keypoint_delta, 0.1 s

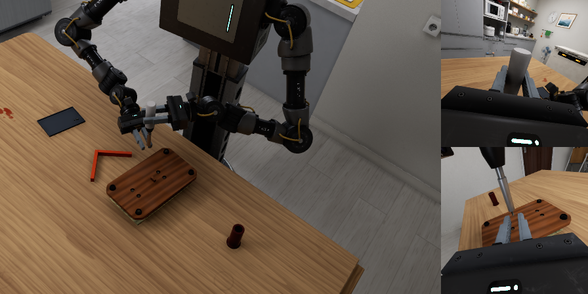R -66 1099 976, 49 22 -85, -87 0 -50, 16. L -69 946 958, -96 5 -28, -28 0 96, 30. Base. Camera 1250, 13 73 67, 99 -17 0

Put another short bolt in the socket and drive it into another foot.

R480505523499514504500510503 L499500500509499472493499530 B500500500
